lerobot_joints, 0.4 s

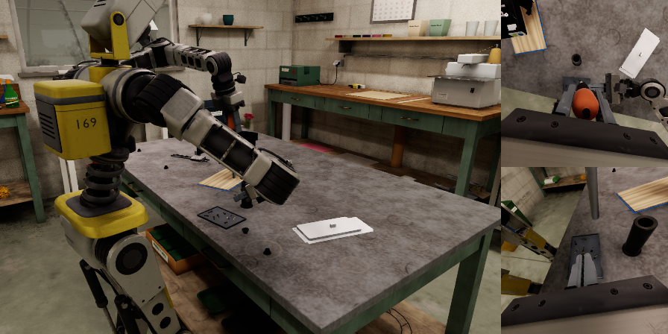R joints 38 47 -64 90 114 -59 93, 380 -95 851, -17 81 -56, 98 20 0, 2. L joints 107 8 -95 100 91 -83 86, 406 -50 1076, 26 -3 -97, -10 -99 0, 34. Torso joints 463. Base. Camera -368 -923 1336, 66 68 -32, 72 -70 0
{"right_j1.pos": 37.9, "right_j2.pos": 46.7, "right_j3.pos": -64.1, "right_j4.pos": 89.8, "right_j5.pos": 114.4, "right_j6.pos": -59.0, "right_j7.pos": 93.0, "right_grip.pos": 2, "left_j1.pos": 106.6, "left_j2.pos": 7.8, "left_j3.pos": -95.3, "left_j4.pos": 99.9, "left_j5.pos": 90.6, "left_j6.pos": -83.3, "left_j7.pos": 86.4, "left_grip.pos": 31, "t1.pos": 463.4, "forward.pos": 0.0, "left.pos": 0.0, "turn_left.pos": 0.0}

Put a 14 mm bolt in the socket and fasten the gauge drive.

{"right_j1.pos": 25.7, "right_j2.pos": 38.9, "right_j3.pos": -52.5, "right_j4.pos": 79.8, "right_j5.pos": 133.2, "right_j6.pos": -58.3, "right_j7.pos": 75.9, "right_grip.pos": 0, "left_j1.pos": 106.7, "left_j2.pos": 7.8, "left_j3.pos": -95.2, "left_j4.pos": 100.0, "left_j5.pos": 90.6, "left_j6.pos": -83.4, "left_j7.pos": 86.4, "left_grip.pos": 21, "t1.pos": 463.5, "forward.pos": 0.0, "left.pos": 0.0, "turn_left.pos": 0.0}
